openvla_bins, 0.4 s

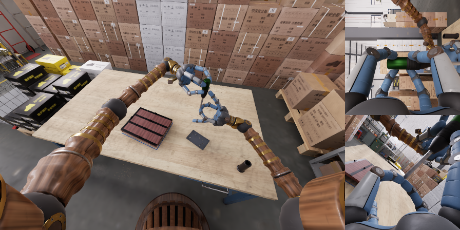R 167 -40 763, -92 -38 7, 34 -72 60, 0, tips 0 -8 163, 134 0 167, 0 7 161, -134 0 167. L 165 -148 635, 69 57 -45, -52 82 23, 43, tips 0 33 177, 32 1 177, -1 -30 177, -30 -1 177. Base. Head 0 50. Camera 834, 0 -64 -77

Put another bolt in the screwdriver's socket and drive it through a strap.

128 128 128 128 128 128 0 128 128 128 128 128 128 128 128 128 128 128 128 128 128 128 128 128 128 37 128 128 128 128 128 128 128 128 128 128 128 128 128 128 128 128 128
